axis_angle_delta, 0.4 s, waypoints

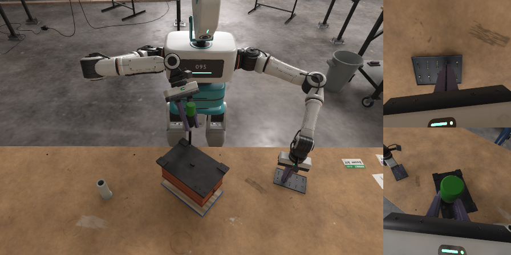R 431 -42 1085, 58 30 -76, 46 -89 0, 30. L 478 408 775, 0 0 -100, -29 -96 0, 2. Base. Camera 1087 -64 1767, -69 2 -72, 1 100 2

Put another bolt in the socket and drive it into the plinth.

right position: 0.1 0.0 0.4; gripper: 0.0
left position: -0.1 -0.1 -0.4; rotation: -0.83 0.44 -0.35 0.3; gripper: 0.0
base: 0.0 0.0 0.0
